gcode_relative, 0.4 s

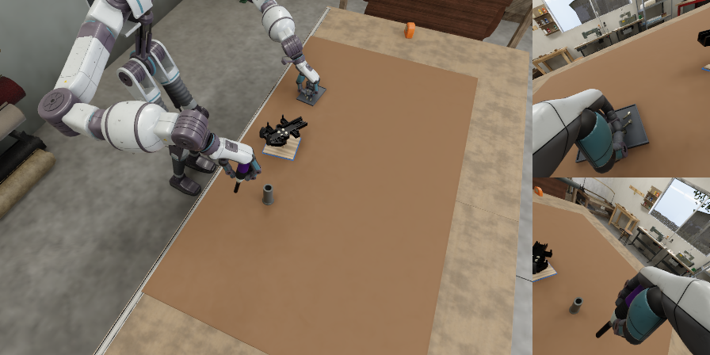R 719 -559 1093, 1 0 -100, 91 42 1, 25, tips 22 37 152, 33 82 154, 9 83 153. L 667 238 761, -1 -19 -98, -100 -3 2, 0, tips 24 -50 131, 27 -68 134, 9 -54 83. Base. Camera 1094 -1167 2033, -25 54 -80, 91 42 0

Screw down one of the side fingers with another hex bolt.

T1 G91 G1 X0.0 Y0.0 Z0.0 A0.0 B0.0 C0.0 S9.9
T2 G91 G1 X0.1 Y-0.1 Z8.3
T2 M100 (middle) 0.0 -1.1 -2.9
